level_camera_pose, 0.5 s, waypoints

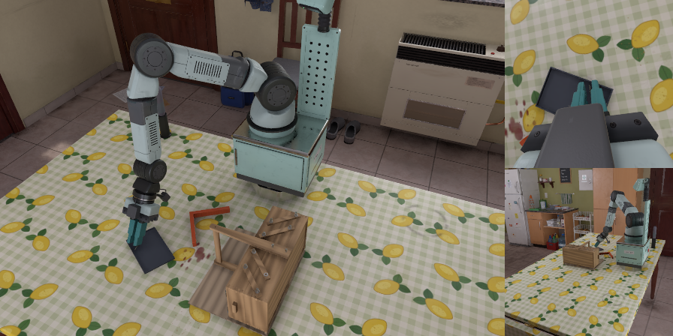R -368 938 785, -25 82 -51, -90 0 44, 13. Camera 1735, -1 64 76, 100 2 0
R408734446475582449410500544013

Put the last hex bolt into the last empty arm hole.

R408739446475582448410500544013
